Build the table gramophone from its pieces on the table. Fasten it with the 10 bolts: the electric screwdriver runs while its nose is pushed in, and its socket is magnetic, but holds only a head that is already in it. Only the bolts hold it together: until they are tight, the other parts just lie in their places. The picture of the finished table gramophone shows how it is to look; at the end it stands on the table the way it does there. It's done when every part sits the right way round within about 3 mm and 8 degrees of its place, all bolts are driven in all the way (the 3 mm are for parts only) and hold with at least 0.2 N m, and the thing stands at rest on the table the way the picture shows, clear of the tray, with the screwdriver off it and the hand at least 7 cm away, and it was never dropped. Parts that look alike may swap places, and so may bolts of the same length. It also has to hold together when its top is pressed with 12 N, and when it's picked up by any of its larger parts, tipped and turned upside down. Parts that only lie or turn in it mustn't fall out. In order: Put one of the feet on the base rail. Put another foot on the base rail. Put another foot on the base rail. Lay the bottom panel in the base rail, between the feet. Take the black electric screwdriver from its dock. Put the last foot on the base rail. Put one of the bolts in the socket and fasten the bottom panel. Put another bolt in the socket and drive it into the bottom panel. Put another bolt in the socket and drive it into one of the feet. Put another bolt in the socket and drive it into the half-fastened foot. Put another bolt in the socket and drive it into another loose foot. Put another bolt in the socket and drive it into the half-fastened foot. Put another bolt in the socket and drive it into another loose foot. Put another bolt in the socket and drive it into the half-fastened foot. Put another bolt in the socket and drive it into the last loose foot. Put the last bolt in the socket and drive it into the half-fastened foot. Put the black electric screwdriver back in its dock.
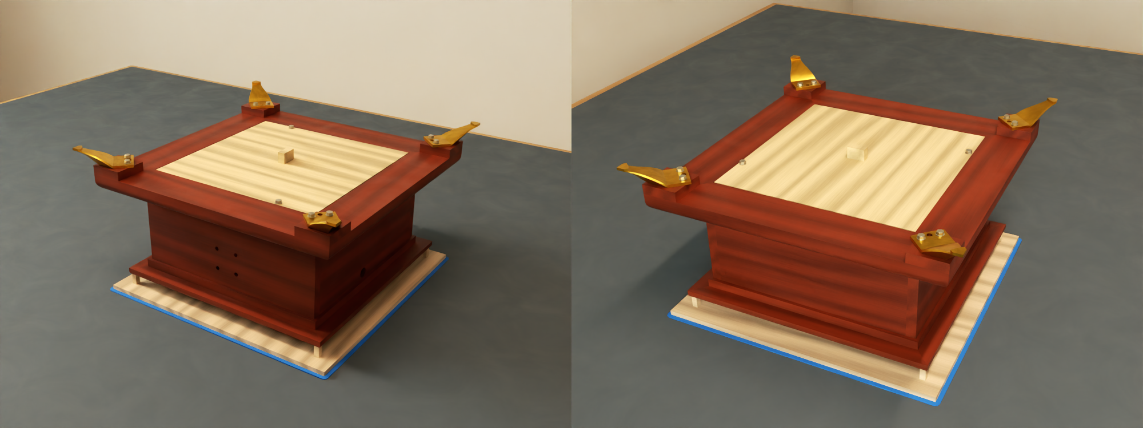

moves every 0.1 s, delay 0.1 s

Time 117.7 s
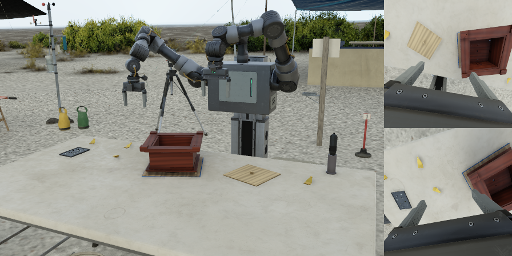C514 R420599760500600500591500458110e433510819 L525576696500600500409500542110e590496705

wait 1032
Le499497497
hold
Re495495498 L500501500e499494494
hold
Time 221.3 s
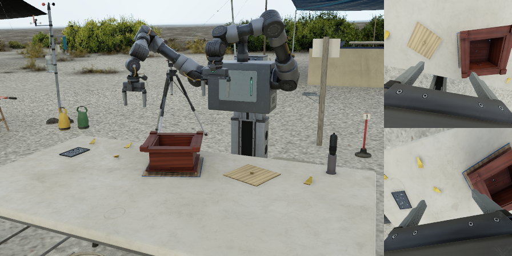C514 R420599760500600500591500458110e432509819 L525577696500600500409500542110e590495704

R500500500e494493498 Le499492492
Re494493497 Le498492491
Re493491497 Le498490491
Re494492496 Le497492491
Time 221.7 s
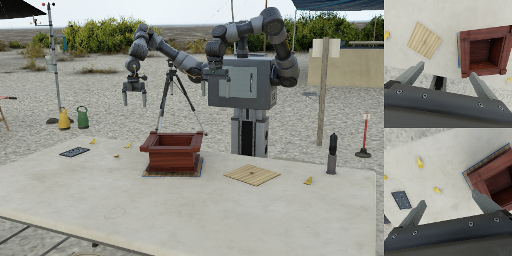C514 R420599760500600500591500458110e429506818 L525577696500600500409500542110e589492701

Re494491496 Le497491492
Re493491496 Le497490491
Re492491495 Le496490491
R501500500e492490494 Le495489490
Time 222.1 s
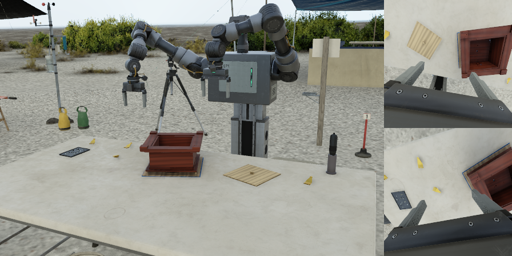C514 R420599760500600500591500458110e427502816 L525577696500600500409500542110e587488697

Re493489494 Le495489490
Re493489494 Le495489491
Re493489493 Le494489491
R500500500e493489493 Le494489491
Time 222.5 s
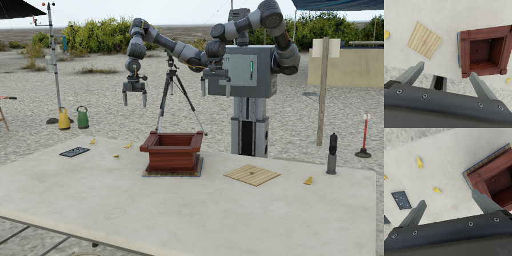C514 R420600760500600500591500458110e424498813 L525577696500600500409500542110e585483694

Re493489492 Le493489491
Re493489492 Le493489491
Re493488492 Le493489491
Re493489492 Le493490491
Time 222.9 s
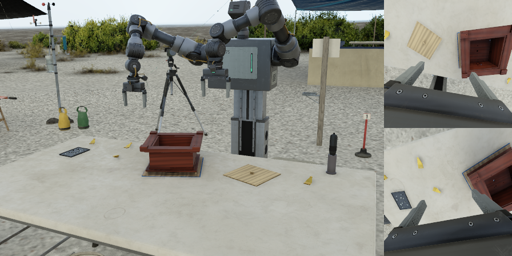C514 R420600760500600500591500458110e421493810 L525577696500600500409500542110e582479691

Re494489491 Le493490492
Re494489491 Le493490493
Re495489491 Le493490493
Re495490492 Le493491494
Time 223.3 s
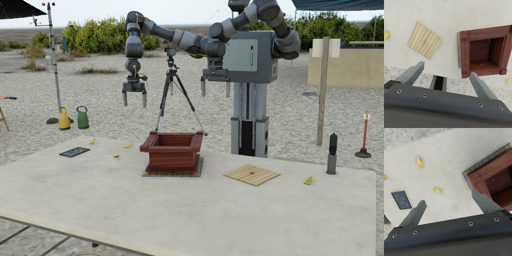C514 R420600760500600500591500458110e419489806 L525577696500600500409500542110e579475688

Re495491492 Le493492494
Re496491492
Re497491492
hold
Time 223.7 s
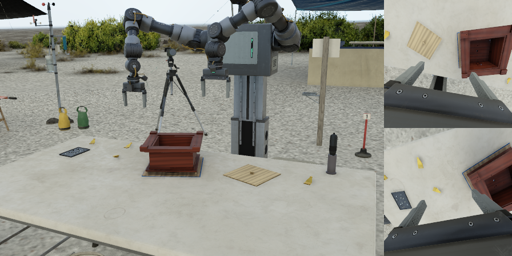C514 R420600760500600500591500458110e417485803 L525577696500600500409500542110e577473686

Re497493494 Le495494496
Re497492493 Le495493496
R500498500
Re497495494 L501500500e495496496
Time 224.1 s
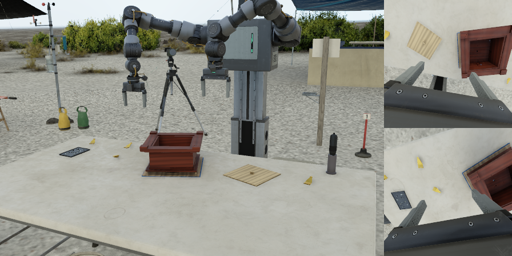C514 R420600760500600500591500458110e416482800 L525577696500600500409500542110e575471685

hold
Re498494495
R501499500
hold
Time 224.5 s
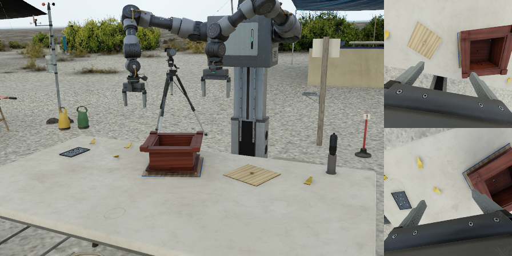C514 R420599760500600500591500458110e416481798 L525576695500600500409500542110e574469684

hold
hold
hold
hold
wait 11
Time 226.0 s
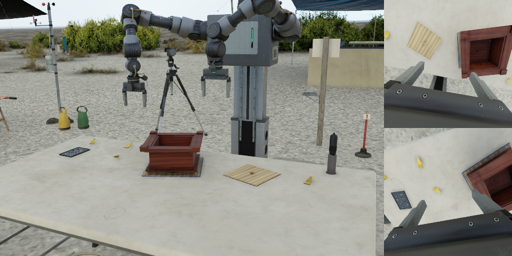C514 R420599760500600500591500458110e416481799 L525577696500600500409500542110e574469684

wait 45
R498499501
R496498502500501500500
R492497504499502501500
R489495505499503501500
R485493507499503501500e500495511
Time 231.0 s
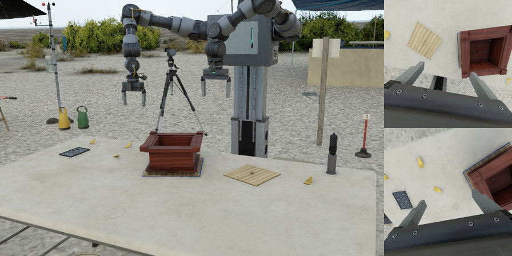C514 R418599761499600499590500456110e415481802 L525577695500600500409500542110e574469684

R482492508499504501500
R479492510499505501500
R478491513498506500500e500496521
R476490515498506500500
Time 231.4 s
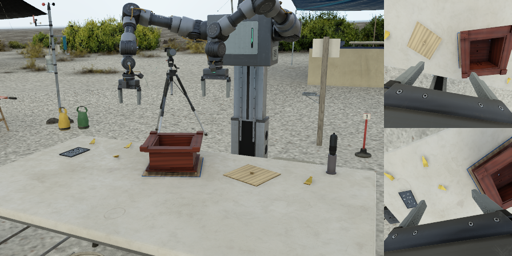C514 R411595765498600498587500451110e416479808 L525577695500600500409500542110e574469684

R476490517497506500500e501496525
R475492518497507500500
R476493519496508499500
R478494521496508498500e501504530
